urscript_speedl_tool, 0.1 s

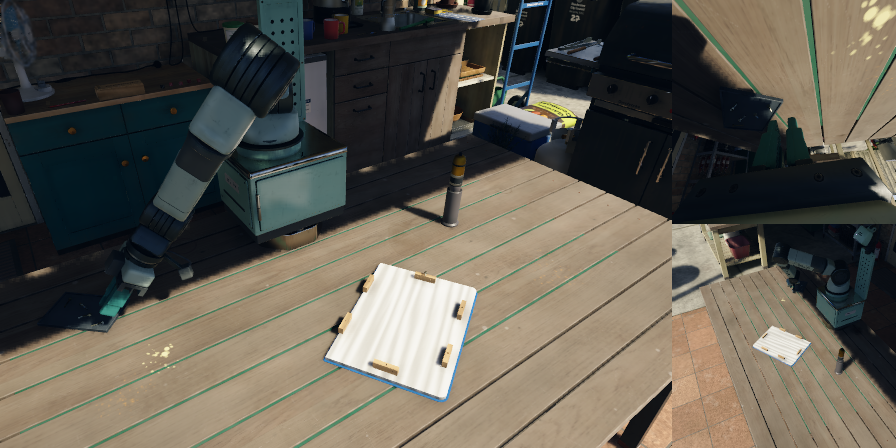R -429 630 672, -58 79 -20, 40 6 -91, 13. Camera 697, 0 55 84, 100 -1 0

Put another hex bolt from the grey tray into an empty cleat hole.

speedl(in_tool([-0.012, -0.074, 0.103, -0.12, -0.16, 0.14]), a=5)
rq_move(219)
